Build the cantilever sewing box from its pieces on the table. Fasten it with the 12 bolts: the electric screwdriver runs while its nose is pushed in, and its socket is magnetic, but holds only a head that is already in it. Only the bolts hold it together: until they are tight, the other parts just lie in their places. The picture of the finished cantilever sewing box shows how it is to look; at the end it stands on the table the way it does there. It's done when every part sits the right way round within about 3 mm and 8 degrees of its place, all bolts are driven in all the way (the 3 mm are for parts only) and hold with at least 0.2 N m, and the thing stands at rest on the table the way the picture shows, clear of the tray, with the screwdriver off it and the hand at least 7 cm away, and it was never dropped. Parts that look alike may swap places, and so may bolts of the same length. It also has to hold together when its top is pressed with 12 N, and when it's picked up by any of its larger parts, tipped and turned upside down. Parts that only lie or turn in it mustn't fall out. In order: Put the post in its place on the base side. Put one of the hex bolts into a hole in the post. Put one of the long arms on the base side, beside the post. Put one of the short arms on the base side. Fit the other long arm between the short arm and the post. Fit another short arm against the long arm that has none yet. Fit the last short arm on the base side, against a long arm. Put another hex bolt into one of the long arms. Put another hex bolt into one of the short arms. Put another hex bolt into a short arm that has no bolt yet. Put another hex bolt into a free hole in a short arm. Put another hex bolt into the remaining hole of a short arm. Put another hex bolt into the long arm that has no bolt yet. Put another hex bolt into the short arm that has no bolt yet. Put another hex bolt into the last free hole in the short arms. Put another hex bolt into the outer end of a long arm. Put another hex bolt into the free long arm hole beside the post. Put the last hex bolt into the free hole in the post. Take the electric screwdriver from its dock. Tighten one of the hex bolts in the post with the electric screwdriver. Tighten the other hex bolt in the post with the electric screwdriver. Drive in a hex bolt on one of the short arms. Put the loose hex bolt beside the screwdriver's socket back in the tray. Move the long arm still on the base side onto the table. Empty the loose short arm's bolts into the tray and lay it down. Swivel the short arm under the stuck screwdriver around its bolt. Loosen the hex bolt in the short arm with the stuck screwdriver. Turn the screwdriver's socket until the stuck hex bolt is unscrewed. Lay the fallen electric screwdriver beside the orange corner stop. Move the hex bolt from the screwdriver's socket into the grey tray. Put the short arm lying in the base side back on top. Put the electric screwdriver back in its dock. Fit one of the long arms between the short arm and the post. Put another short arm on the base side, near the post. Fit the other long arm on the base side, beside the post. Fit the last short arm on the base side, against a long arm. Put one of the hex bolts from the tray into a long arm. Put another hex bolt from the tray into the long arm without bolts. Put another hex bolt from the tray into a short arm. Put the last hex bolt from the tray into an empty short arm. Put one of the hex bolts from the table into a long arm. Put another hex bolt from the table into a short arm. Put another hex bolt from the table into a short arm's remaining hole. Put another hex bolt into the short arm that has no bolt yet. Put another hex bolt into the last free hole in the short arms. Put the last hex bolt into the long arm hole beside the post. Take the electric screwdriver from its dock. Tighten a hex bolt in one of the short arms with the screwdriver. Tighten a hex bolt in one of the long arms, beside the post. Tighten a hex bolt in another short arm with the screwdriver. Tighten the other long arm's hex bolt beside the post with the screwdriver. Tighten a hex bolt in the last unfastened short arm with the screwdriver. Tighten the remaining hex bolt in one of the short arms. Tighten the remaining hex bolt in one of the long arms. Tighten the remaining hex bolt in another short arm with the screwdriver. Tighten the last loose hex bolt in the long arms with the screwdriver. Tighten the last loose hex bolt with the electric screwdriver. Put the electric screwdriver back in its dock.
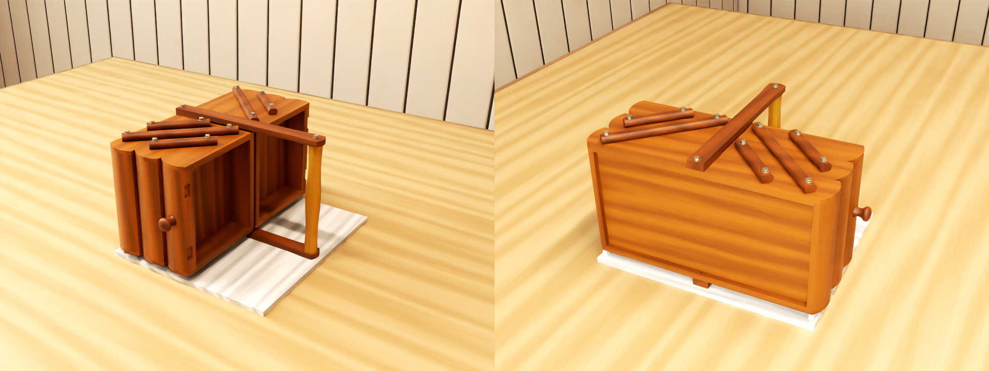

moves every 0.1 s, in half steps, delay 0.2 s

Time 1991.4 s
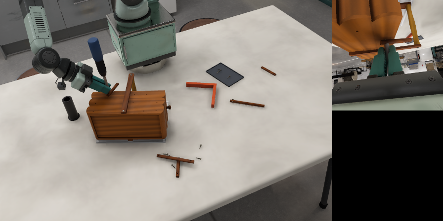C544 R433685472572568517479498598011e381594525

R504500499496464498500
R504500499496462498500
R504500499494462497500
R503500500496464496500
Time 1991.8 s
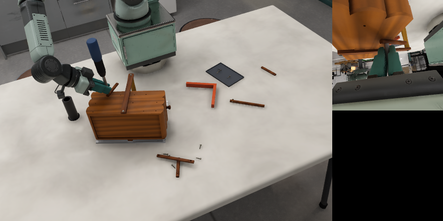C544 R433685472563568537452498587010e385598516

R504500499497464497500
R504500499496464498500
R504500499496462498500
R504500499494464497500
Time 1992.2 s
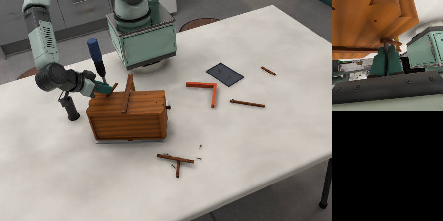C544 R433685472551567553429498571010e390602509

R506500497496462496500
R507500499497464497500
R508500500497462497500
R507500499497462497500
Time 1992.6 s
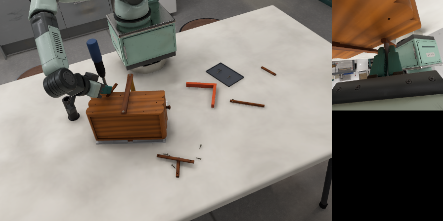C544 R432685472534568565412498548010e396604502

R507500499499464496500
R506500500499464496500
R506500500499472496500
R506500500497486497500
